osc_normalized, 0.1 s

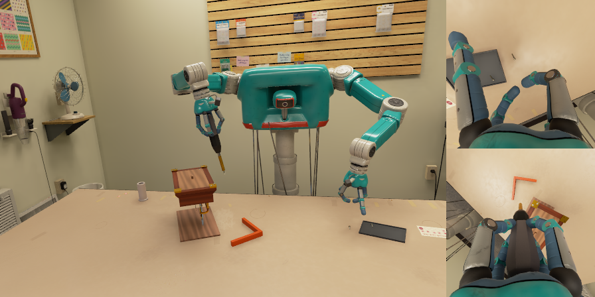R 567 -259 399, 0 20 -98, 2 -98 -20, 25, tips 0 -19 122, 19 0 122, 0 19 123, -17 0 122. L 501 239 97, -2 -14 -99, 25 -96 13, 9, tips 0 11 111, 93 0 112, 0 -11 111, -94 0 110. Base. Camera 1654 -10 643, -95 -19 -27, -17 98 -7

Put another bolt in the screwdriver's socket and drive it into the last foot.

[0.052, -0.126, -0.002, -0.054, 0.009, -0.050, 0.84, 0.000, 0.000, 0.000, 0.000, 0.000, 0.000, 0.000, 0.000, 0.000, 0.000, 0.000, 0.000, 0.011, 0.018, -0.077, 0.060, -0.010, -0.078, 0.86, 0.000, 0.000, 0.000, 0.000, 0.000, 0.000, 0.000, 0.000, 0.000, 0.000, 0.000, 0.000, 0.000, 0.000, 0.000]
